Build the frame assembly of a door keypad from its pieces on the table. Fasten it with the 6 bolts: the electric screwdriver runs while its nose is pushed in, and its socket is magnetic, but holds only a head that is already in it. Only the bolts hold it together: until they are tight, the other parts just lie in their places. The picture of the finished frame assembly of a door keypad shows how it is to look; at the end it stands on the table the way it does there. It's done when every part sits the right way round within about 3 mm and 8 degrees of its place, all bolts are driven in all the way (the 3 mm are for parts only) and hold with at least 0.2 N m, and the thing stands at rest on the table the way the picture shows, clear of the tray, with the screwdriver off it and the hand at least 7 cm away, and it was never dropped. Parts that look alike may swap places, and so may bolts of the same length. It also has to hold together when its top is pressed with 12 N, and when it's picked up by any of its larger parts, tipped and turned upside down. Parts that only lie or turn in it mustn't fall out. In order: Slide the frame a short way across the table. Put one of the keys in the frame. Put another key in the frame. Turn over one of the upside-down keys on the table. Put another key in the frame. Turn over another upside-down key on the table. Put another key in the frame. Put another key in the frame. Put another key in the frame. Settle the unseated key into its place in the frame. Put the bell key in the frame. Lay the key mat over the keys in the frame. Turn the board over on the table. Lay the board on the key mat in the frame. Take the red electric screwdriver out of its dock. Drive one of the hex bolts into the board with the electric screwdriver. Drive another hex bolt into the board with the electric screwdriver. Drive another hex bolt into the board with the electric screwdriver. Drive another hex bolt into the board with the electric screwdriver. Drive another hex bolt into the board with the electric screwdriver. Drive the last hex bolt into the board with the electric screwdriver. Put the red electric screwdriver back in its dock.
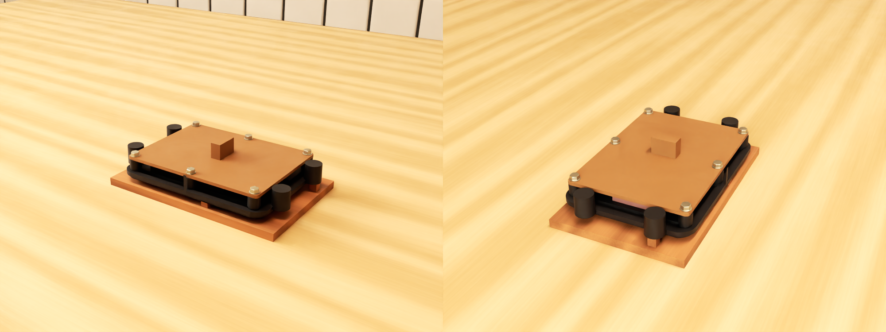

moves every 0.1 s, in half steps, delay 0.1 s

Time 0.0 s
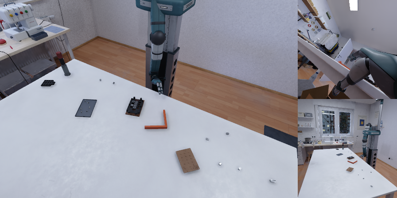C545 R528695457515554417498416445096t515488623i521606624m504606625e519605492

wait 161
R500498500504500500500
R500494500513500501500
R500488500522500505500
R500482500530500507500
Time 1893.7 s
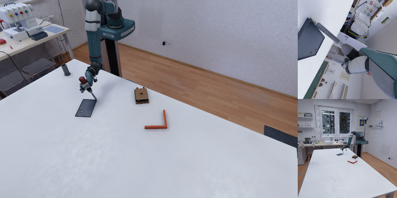C545 R398660429429519432563475427000t535565602i520540564m505540564e422572520

hold
hold
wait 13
R501502502m500505496
R501504502
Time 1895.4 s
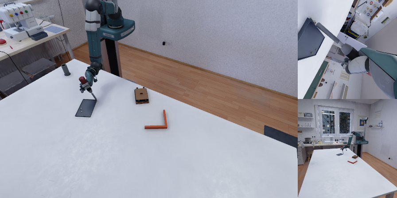C545 R398660429429519432563475427000t535565602i520540564m506540564e422572520

R500504500
R500502500
R500502500
R500502500
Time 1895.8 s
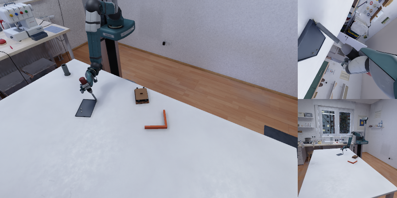C545 R398662429429519432563475427000t535565602i520540564m505540563e422573519

hold
R500502500
hold
hold
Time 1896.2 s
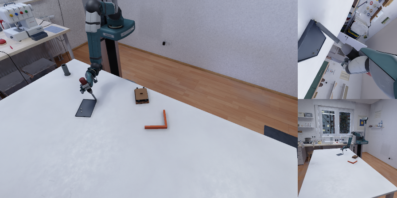C545 R398662429429519432563475427000t535565602i520540564m505540563e422574519

hold
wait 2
Ri502509495
hold
hold
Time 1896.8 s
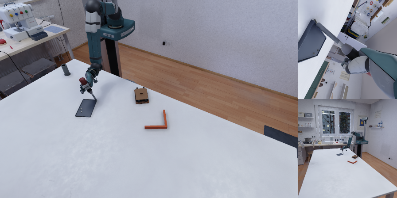C545 R398662429429519432563475427000t535565602i520540564m505540563e422574519

hold
hold
Ri501509494
hold
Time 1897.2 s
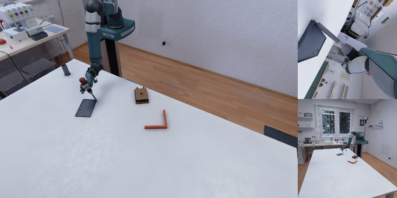C545 R398662429429519432563475427000t535565602i521540565m506540564e422574519

hold
Ri500509494
hold
hold
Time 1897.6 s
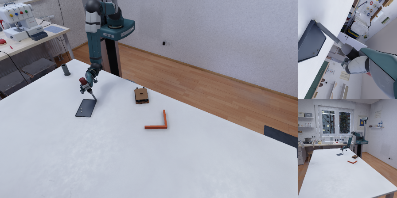C545 R398662429429519432563475427000t535565602i521540564m506540563e422574519

hold
hold
hold
hold
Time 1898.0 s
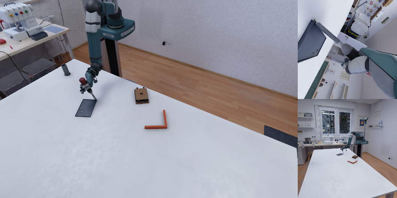C545 R398662429429519432563475427000t535565602i520540564m505540563e422574519

Ri502509495m500505497
hold
hold
hold
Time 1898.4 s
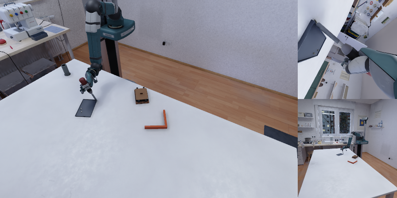C545 R398662429429519432563475427000t535565602i521540565m505540564e422574519

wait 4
Ri501509494
hold
hold
Rm500505496
hold
hold
hold
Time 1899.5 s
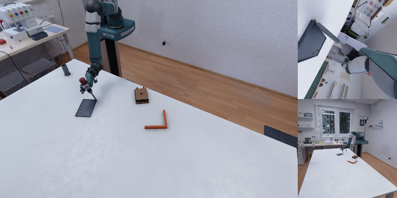C545 R398662429429519432563475427000t535565602i520540565m505540564e422574519

hold
hold
hold
hold
hold
hold
Ri501509494
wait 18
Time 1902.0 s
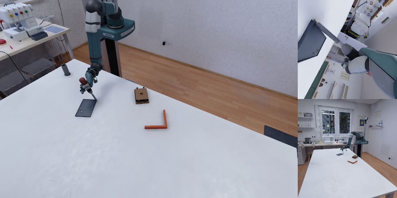C545 R398662429429519432563475427000t535565602i520540564m505540564e422574519

hold
hold
hold
hold
hold
Rm501505496
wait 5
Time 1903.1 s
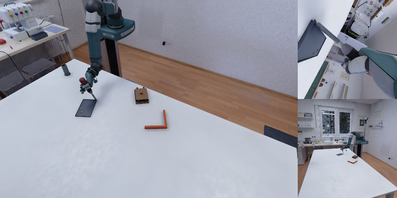C545 R398662429429519432563475427000t535565602i520540564m506540563e422574519

hold
Rm500506496
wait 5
Rm499506496
hold
hold
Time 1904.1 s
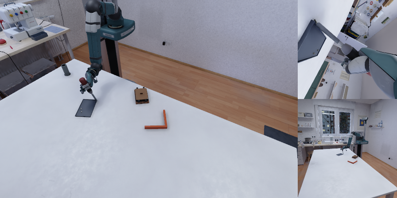C545 R398662429429519432563475427000t535565602i520540564m505540563e422574519

hold
hold
hold
Rm501505496
R498502501501500497500
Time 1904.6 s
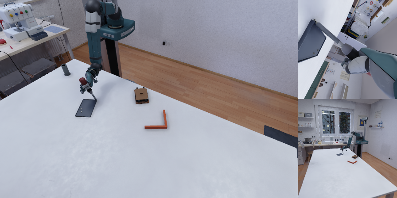C545 R398662429429519432563475427000t535565602i520540564m505540563e422574519

R496504501500500494500
R498502501500500494500
hold
R504496501501500502500
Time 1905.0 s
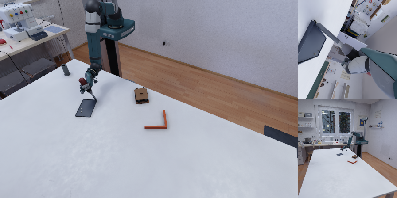C545 R397663429429521432562473426000t535565602i520540564m506540563e421574519

R510494499500498506500m500506497
R516492499501496510500
R520490497501496515500
R523488498500496517500
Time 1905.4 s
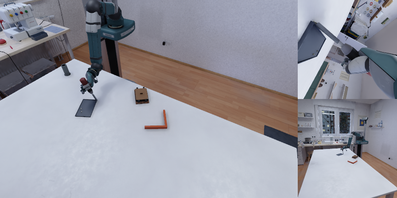C545 R399662429429518432564476427000t535565602i520540564m505540564e422574519

R525488498500496519500i502509495
R527488497501496521500
R527488497500496519500m500505496
R521490499501496515500
